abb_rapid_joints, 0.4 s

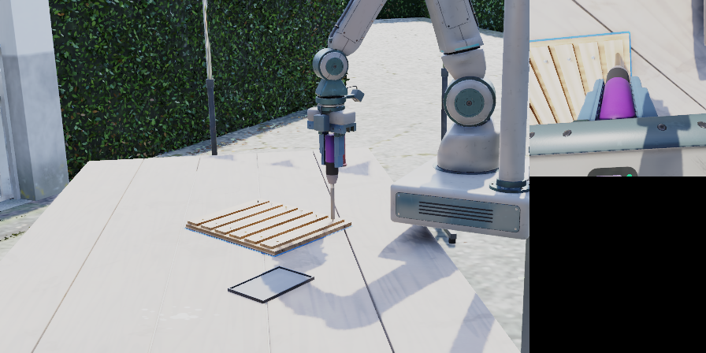R joints -15 10 21 137 -6 33 -35, 326 187 165, 0 1 -100, -97 24 0, 31. Torso joints 504. Base. Camera -453 1706 574, 52 -82 -25, -85 -53 -4
MoveAbsJ [-15.3,10.4,21.1,137.4,-6.4,32.7,-34.8], vmax, fine, tool0;
g_MoveTo 30.6;
Set_torso [503.7];
Set_base [0.0,0.0,0.0];

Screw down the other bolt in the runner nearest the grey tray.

MoveAbsJ [-15.6,11.0,20.9,137.3,-7.1,32.5,-34.0], vmax, fine, tool0;
g_MoveTo 1.3;
